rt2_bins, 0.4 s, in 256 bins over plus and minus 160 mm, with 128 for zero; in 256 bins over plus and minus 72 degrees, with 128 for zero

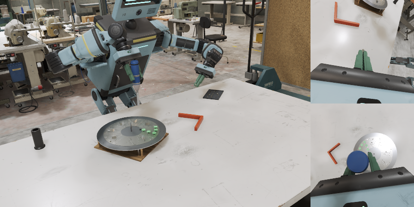R 573 -330 288, 50 0 -87, -1 -100 0, 34. L 522 139 112, 0 -77 -64, -97 -15 18, 2. Base. Camera 1489 -1026 645, -69 60 -39, 67 74 -6

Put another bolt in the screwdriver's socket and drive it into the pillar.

0 119 196 139 128 128 128 255 125 77 157 95 110 121 255 128 128 128
